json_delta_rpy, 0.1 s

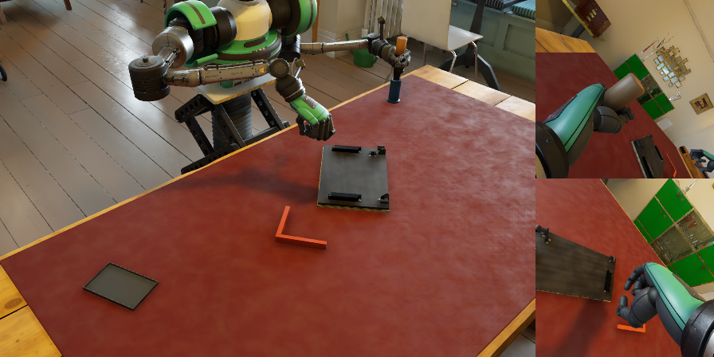R 532 -142 944, 0 0 -100, 92 39 0, 4, tips 18 33 107, 18 61 108, 7 44 74, -10 40 66, -21 39 60. L 346 451 939, 54 -84 0, -84 -54 0, 0, tips 15 -50 121, 23 -43 123, 5 -46 123, -9 -33 63, -21 -36 65. Base. Camera 1413 -1077 1720, -62 54 -58, 66 75 0

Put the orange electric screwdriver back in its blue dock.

{"right": {"grip": 0.04}, "left": {"position": {"x": 0.1, "y": 0.1, "z": -0.5}}}
